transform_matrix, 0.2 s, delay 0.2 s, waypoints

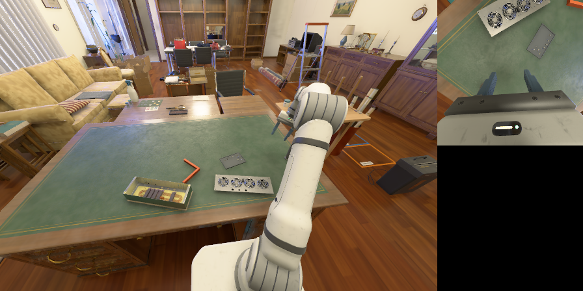R 593 -265 224, -7 31 -95, 58 79 21, 60. Base. Camera 7 140 709, 74 -9 -66, -12 -99 0
matrix: -0.811 0.580 -0.073 0.593 0.535 0.787 0.309 -0.265 0.237 0.212 -0.948 0.224; gripper: 0.060
base: 0.000 0.000 0.000

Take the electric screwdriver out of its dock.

matrix: -0.865 0.502 -0.012 0.609 0.499 0.861 0.102 -0.356 0.062 0.082 -0.995 0.232
